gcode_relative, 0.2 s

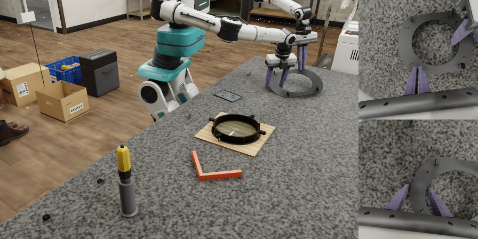R 529 4 780, -10 18 -98, 86 51 0, 62. L 633 154 840, 16 -5 -99, -86 -50 -12, 5. Base. Camera 679 -1491 1400, -35 80 -49, 92 40 0

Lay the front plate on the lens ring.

T1 G91 G1 X0.0 Y0.0 Z0.0 A0.0 B0.0 C0.0 S21.5
T2 G91 G1 X0.0 Y0.0 Z0.0 A0.0 B0.0 C0.0 S5.2
